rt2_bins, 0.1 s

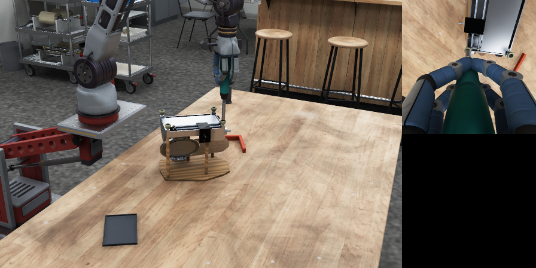R 849 -54 350, 0 -1 -100, -70 71 0, 0, tips 21 -3 143, 18 8 146, -18 5 145, -18 -7 145. Base. Camera 1390 -1491 825, -36 84 -40, 91 41 2

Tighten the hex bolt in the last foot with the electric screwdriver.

0 128 128 126 128 128 128 255 128 128 128 128 128 128 128 128 128 128 128 128 128 128 128
